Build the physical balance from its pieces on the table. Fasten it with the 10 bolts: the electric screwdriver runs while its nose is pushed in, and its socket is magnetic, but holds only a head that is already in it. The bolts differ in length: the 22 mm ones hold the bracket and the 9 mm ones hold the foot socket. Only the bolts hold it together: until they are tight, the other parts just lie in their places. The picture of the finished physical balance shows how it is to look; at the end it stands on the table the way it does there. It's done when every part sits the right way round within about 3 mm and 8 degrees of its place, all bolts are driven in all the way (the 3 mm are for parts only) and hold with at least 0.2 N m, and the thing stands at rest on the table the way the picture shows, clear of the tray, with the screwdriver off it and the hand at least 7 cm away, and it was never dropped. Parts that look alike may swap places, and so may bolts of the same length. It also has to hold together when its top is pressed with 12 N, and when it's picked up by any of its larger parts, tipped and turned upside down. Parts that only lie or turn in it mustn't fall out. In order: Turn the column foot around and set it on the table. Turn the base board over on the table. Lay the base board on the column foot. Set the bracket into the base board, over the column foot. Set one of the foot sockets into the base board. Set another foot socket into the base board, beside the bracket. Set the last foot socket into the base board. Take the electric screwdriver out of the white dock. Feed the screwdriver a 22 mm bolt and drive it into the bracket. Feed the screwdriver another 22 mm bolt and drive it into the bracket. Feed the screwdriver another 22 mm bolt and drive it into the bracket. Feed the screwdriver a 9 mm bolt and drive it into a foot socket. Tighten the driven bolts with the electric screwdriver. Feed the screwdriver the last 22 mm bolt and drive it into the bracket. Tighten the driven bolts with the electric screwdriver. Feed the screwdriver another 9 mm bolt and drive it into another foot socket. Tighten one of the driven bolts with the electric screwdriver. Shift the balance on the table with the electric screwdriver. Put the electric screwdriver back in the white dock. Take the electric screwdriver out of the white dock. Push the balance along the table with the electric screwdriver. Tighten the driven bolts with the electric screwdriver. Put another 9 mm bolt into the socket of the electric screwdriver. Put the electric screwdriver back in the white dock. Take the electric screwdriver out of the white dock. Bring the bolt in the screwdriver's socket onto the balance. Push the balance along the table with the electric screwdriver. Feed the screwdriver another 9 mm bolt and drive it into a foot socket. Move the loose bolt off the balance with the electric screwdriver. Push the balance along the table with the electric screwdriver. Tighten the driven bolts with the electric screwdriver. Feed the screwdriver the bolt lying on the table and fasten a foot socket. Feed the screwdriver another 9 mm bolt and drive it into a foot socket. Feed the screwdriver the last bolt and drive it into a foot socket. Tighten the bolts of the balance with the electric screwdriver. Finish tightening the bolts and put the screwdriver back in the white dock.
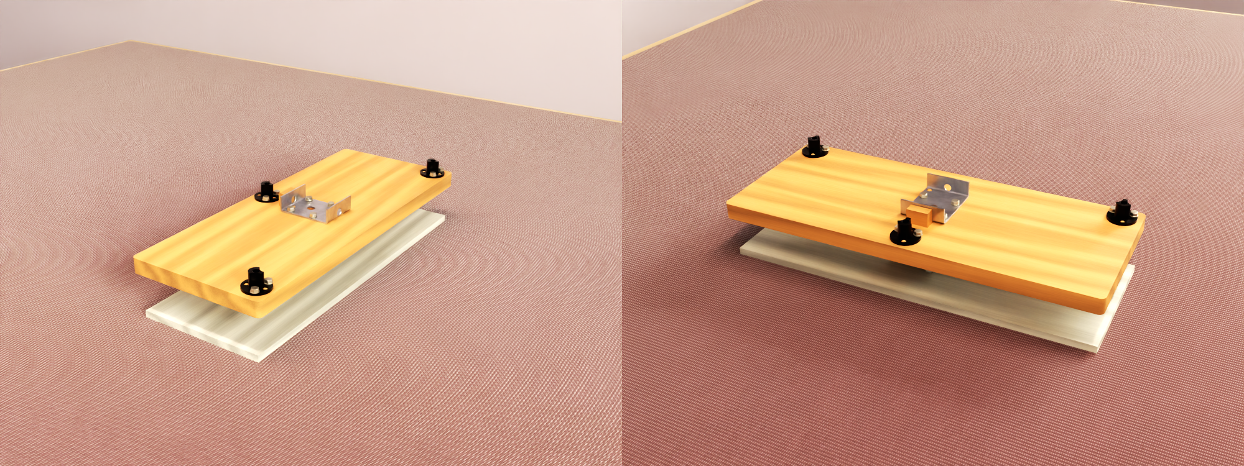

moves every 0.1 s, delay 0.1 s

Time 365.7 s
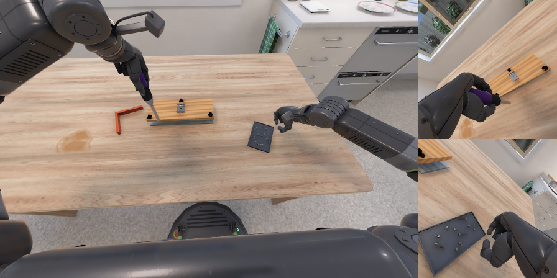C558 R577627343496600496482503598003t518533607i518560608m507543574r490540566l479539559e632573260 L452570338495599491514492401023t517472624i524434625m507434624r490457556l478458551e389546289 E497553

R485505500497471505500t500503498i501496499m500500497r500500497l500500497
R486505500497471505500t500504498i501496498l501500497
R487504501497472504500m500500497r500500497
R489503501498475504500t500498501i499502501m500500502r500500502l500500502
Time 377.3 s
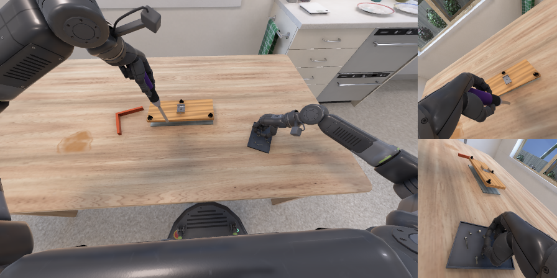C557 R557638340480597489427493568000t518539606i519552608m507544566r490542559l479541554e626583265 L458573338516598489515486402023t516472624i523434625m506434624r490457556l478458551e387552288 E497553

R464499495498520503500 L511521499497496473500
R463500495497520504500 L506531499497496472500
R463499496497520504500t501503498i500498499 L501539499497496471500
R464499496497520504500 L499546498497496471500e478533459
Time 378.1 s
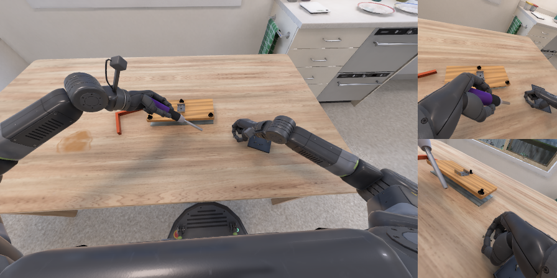C558 R529637337467594495471494596000t518539606i519552608m507544566r490542559l479541554e616598269 L465599337576563486508469405023t516472624i523434625m506434624r490457556l478458551e375574266 E497553

R470501495498518503500 L503539498502499484500
R475503496498515502500 L504533498504500488500
R480505497499511502500 L506526498505501491500
R487505498499507501500 L507522499506502493500
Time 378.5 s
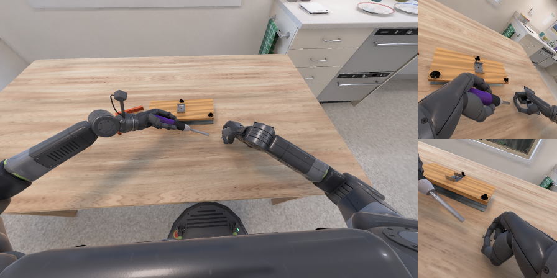C558 R514637334463593501494497600000t518539606i519552608m507544566r490542559l479541554e600609270 L464614334589544489503469405023t516472624i523434625m506434624r490457556l478458551e373582254 E497553

R494505499499504500500t500504498 L507520500506502494500
R498503500 L506518500505502495500
L505513499505502496500
L504508499504501497500
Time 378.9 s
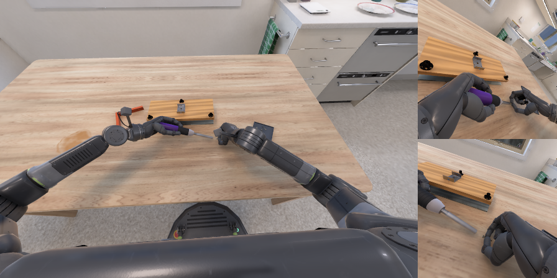C558 R510639334462593502502498600000t518539606i519552608m507544566r490542559l479541554e595613270 L466623334593536489498476403023t515472624i523434625m506434624r490457556l478458551e376590252 E497553

L502506499502501498500
L501503499
hold
L501498499501500500500t502479493
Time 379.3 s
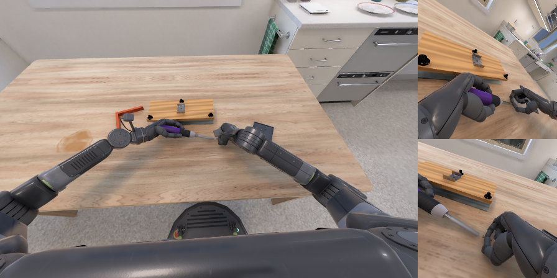C558 R510639334462593502502498600000t518539606i519552608m507544566r490542559l479541554e595613270 L467626334593534489496480402023t515472624i523434625m506434624r490457556l478458551e378595251 E497553

hold
hold
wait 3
L500499500
hold
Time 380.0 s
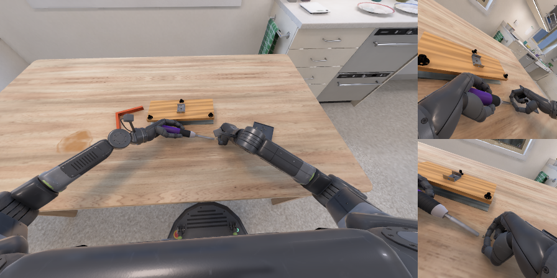C558 R510639334462593502502498600000t518539606i519552608m507544566r490542559l479541554e595613270 L467626334593534489496481402023t515472624i523434625m506434624r490457556l478458551e378595251 E497553

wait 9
R500500499
R500501499
R500502499e502497499
R501501500
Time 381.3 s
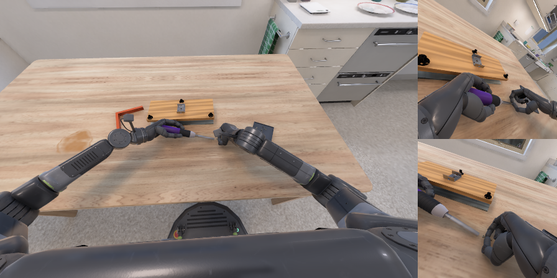C558 R510640334462593502501498600000t518539606i519552608m507544566r490542559l479541554e595613270 L467626334593534489496481402023t515472624i523434625m506434624r490457556l478458551e378595251 E497553

R501501500
hold
R500499499
Rt500503498
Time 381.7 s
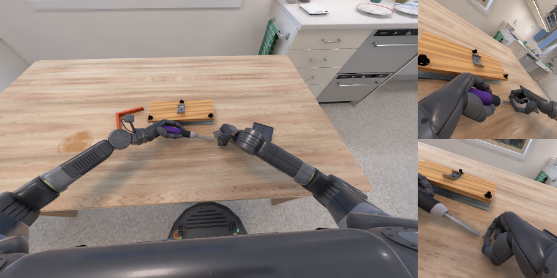C558 R510641335462593502502498600000t518539606i519552608m507544566r490542559l479541554e595613270 L467627334593534489496481402023t515472624i523434625m506434624r490457556l478458551e379595251 E497553

hold
hold
hold
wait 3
R501499500500500501500 L502498500
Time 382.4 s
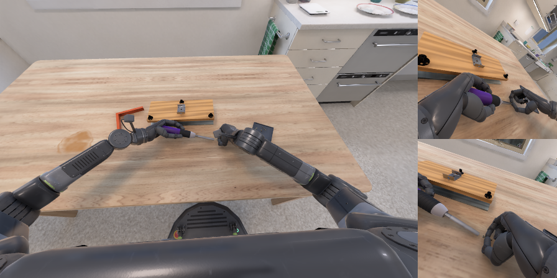C558 R510641334462593502502498600000t517539606i519552608m507544566r490542559l479541554e595613270 L467626334593534489496481402023t515472624i523434625m506434624r490457556l478458551e379595251 E497553

L504498500
L505498499
R501498499 L504499499
L502500499
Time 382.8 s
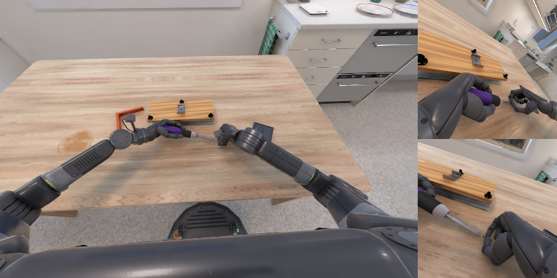C558 R510641335462592502501498600000t517539606i519552608m507544566r490542559l479541554e596613270 L469626334593534489496481402023t515472624i523434625m506434624r490457556l478458551e379595252 E497553

hold
hold
L500499500
hold
hold
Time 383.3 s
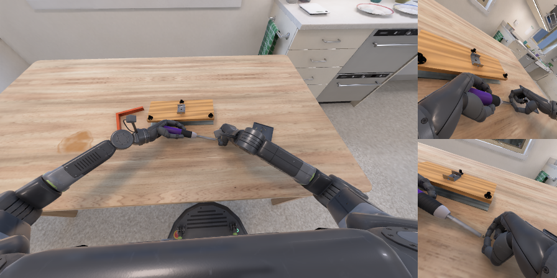C558 R510640334462592502502498600000t517539606i519552608m507544566r490542559l479541554e596613270 L469627334593534489496481402023t516472624i523434625m506434624r490457556l478458551e379596252 E497553

hold
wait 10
R498499500t500504497r500500499l500500499
R496499500m500500499
R496499500r500501499
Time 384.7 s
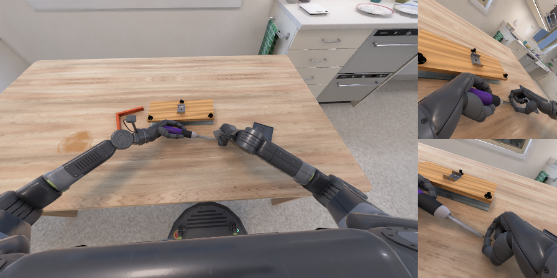C558 R509640335462592502502498600000t517539605i519552608m507544566r490541559l478541553e595613270 L469627335593534489495481402023t516472624i523434625m506434624r490457556l478458551e379596252 E497553

R497499499i501497499
Rt501503498
Rt501502499
R500499499t501501501i501496497
